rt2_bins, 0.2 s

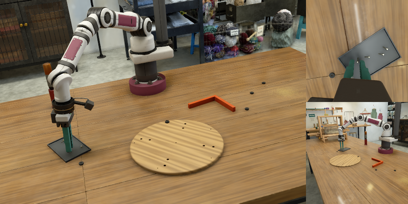R 400 -373 29, -2 -10 -100, -97 24 0, 13. Camera 1395 -280 634, -88 19 -45, 25 96 -10

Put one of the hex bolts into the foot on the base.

0 127 129 124 128 128 124 212
